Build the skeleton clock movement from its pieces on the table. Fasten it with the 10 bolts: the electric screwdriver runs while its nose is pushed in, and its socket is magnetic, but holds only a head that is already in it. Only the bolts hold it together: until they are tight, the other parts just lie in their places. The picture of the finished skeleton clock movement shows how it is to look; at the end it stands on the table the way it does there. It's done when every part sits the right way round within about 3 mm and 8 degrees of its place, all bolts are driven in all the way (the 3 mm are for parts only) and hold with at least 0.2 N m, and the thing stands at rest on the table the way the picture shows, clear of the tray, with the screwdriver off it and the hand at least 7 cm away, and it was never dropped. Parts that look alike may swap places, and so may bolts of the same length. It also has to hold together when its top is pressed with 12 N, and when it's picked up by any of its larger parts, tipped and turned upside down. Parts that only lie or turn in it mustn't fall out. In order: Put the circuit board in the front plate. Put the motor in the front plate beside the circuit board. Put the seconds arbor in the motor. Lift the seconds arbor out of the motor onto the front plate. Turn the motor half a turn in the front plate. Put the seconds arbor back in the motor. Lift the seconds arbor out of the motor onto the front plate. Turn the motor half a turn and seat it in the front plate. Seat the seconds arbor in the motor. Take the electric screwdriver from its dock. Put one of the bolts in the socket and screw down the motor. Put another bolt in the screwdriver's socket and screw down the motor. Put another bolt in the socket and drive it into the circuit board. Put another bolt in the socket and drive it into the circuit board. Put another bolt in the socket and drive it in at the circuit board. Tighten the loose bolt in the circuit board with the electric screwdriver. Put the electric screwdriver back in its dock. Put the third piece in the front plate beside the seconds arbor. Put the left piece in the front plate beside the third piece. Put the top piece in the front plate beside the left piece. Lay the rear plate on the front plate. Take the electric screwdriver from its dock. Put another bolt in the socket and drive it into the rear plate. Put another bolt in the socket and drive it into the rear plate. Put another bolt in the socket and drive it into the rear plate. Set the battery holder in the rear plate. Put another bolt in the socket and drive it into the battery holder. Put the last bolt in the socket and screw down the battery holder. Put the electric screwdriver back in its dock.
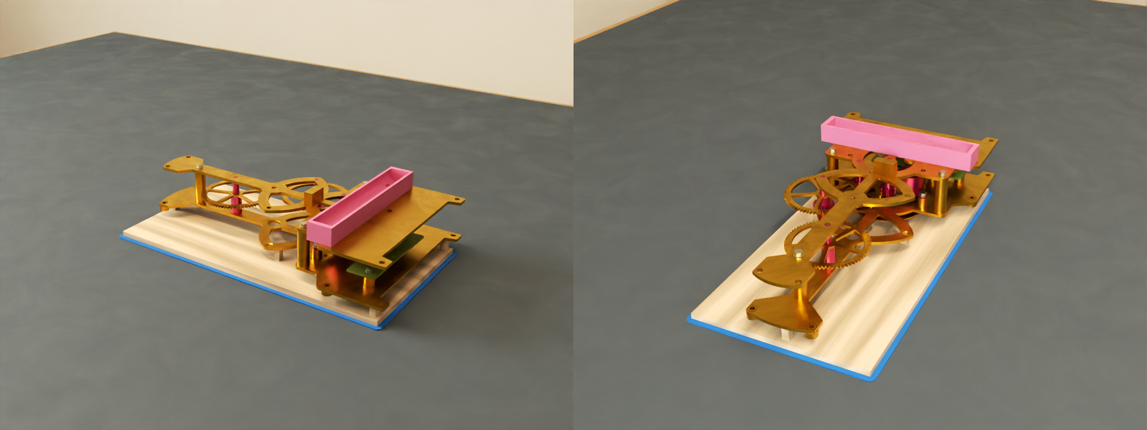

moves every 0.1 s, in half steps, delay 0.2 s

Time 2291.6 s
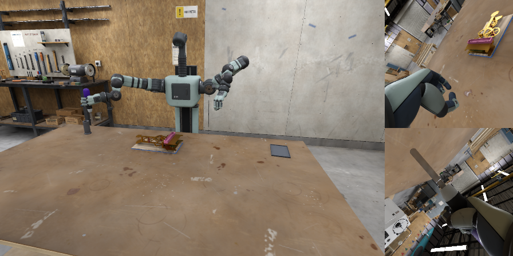C519 R334567554401506515485503401000t529554586i517531558m505530558r492527553e366544630 L536580549500600500548500588003t515472591i515449592m505463562r492466555e586514628

L447520471506492500500
L429524465507490501500
L421528461507488501500
L420528456507486501500
L418530455506488503500
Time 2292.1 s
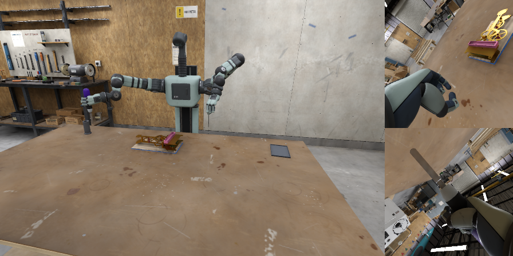C519 R334567553401506515485503401000t529554586i517531558m505530558r492527553e366544630 L521585541500600506541495591003t515472591i515449592m505463562r492466555e572510614

L417530456506488503500
Rm500508490 L418528455507488501500
L418526455507488501500
L418526455507486501500
L420526456507486501500
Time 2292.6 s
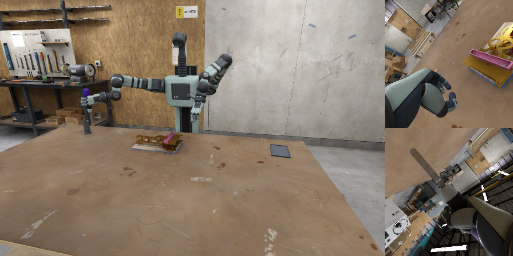C519 R334567554401506515485503401000t529554586i517531558m504530558r492527553e366544630 L498594529498599513530488595003t515472591i515449592m505463562r492466555e548513597

L417528456506488503500
L420528459504488501500
L434522467504490501500
L449514476504492501500
L466508481503494500500
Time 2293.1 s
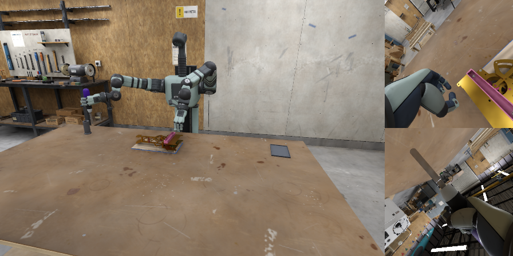C519 R334567553401506515485503401000t529554586i517531558m504530558r492527553e366544630 L475601517495598519519482597003t515472591i515449592m505463562r492466555e523524587

L479504488
L490500496499498501500
hold
L504498501
L504498501500500500500
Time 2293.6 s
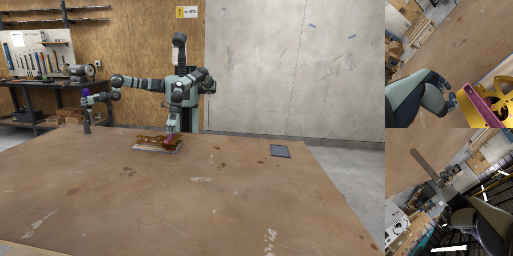C519 R334567554401506515485503401000t529554586i517531558m504530558r492527553e366544630 L470602514494598520516481597003t515472591i515449592m505463562r492466555e515530586

hold
hold
hold
hold
L503498503
hold
Ri501507488
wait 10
Ri501507489
Rr499509493
hold
hold
Rm501508491
hold
Ri502507489
hold
hold
hold
hold
Rm500508490
hold
hold
hold
hold
hold
Rr500509493
hold
hold
Ri501508489
hold
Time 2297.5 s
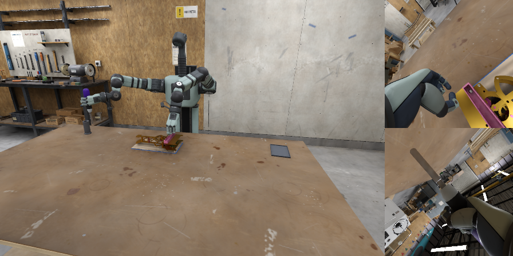C519 R334567554401506515485503401000t529554586i517531558m505530558r492527553e366544630 L470603514495598520516481597003t515472591i515449592m505463562r492466555e515530586

hold
hold
Rr499509493
Rm500508490
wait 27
Rr499509493
hold
hold
hold
hold
hold
hold
hold
L513496507
L529490514499502501500
L550480520497506500500
L571474527496508499500
L584470531494510500500e585460515
L588466532494510500500
